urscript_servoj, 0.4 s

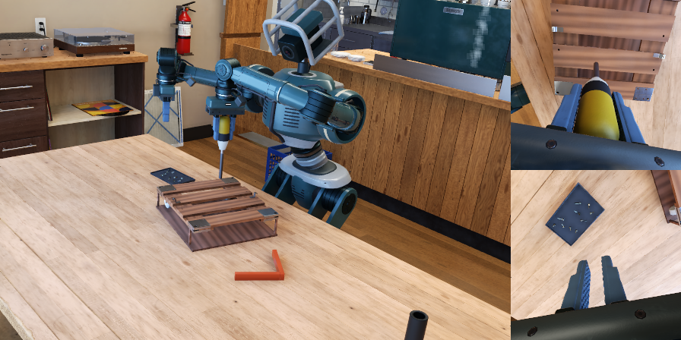R joints 98 56 -75 107 -79 109 -97, 420 -260 249, 0 0 -100, 50 87 0, 16. L joints 109 23 -85 96 -72 99 -36, 419 48 271, 1 -1 -100, 92 -38 1, 35. Torso joints 311. Base. Camera 1502 1301 803, -66 -66 -36, -73 68 8
servoj([1.7042, 0.9794, -1.3113, 1.8717, -1.3805, 1.9001, -1.6877]) # right
rq_move(218) # right
servoj([1.8994, 0.3976, -1.4900, 1.6802, -1.2485, 1.7305, -0.6352]) # left
rq_move(173) # left
set_torso([0.311])
set_base([0.000, 0.000, 0.0000])

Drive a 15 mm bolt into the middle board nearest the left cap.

servoj([1.7047, 0.9781, -1.3115, 1.8725, -1.3807, 1.9004, -1.6859]) # right
servoj([1.9004, 0.3991, -1.4886, 1.6805, -1.2474, 1.7316, -0.6357]) # left
rq_move(255) # left
set_base([-0.003, -0.042, 0.0000])
